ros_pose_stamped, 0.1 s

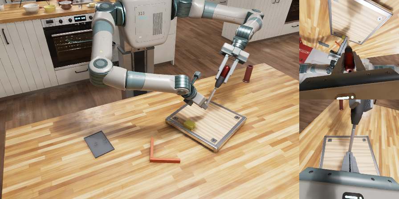R 602 78 116, -12 67 -74, 98 18 -1, 2. L 594 160 251, 34 -67 -66, 69 65 -31, 32. Camera 1320 -554 820, -74 34 -58, 42 91 0
right_pose: {position: {x: 0.6017, y: 0.0784, z: 0.1163}, orientation: {x: -0.599, y: -0.714, z: -0.231, w: 0.280}}
right_gripper: {position: 0.0017}
left_pose: {position: {x: 0.5944, y: 0.1597, z: 0.2507}, orientation: {x: 0.305, y: 0.858, z: -0.287, w: 0.298}}
left_gripper: {position: 0.0320}

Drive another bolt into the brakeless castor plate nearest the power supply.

right_pose: {position: {x: 0.6017, y: 0.0786, z: 0.1157}, orientation: {x: -0.599, y: -0.713, z: -0.232, w: 0.280}}
right_gripper: {position: 0.0000}
left_pose: {position: {x: 0.5936, y: 0.1598, z: 0.2513}, orientation: {x: 0.306, y: 0.858, z: -0.289, w: 0.294}}
left_gripper: {position: 0.0222}
